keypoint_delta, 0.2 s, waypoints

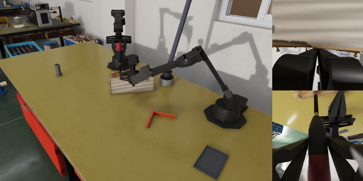R -95 389 1102, 7 66 -75, 100 1 10, 36. L -24 529 1114, -9 31 95, -100 1 -10, 0. Camera 664, 0 50 86, 100 -1 0

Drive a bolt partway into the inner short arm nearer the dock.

R500502500510500501490500499 L500500500500500500500500500
